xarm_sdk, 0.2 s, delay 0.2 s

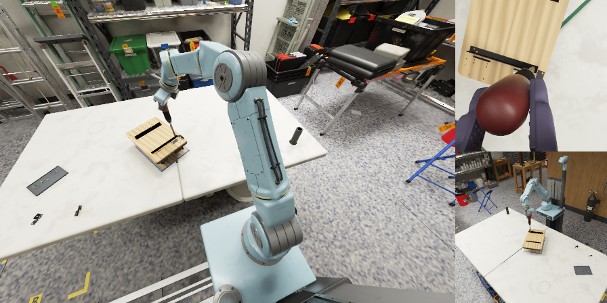R 673 223 309, 27 40 -88, 84 -54 1, 34. Base. Camera 11 159 707, 59 -21 -78, -34 -94 0
arm.set_servo_cartesian([672.8, 222.5, 308.6, 179.1, -28.7, 58.0])
arm.set_gripper_position(406)
base.move(0.0, 0.0, 0.0)

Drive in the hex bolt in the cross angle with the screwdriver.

arm.set_servo_cartesian([675.9, 221.6, 309.5, 180.2, -28.4, 57.4])
arm.set_gripper_position(304)
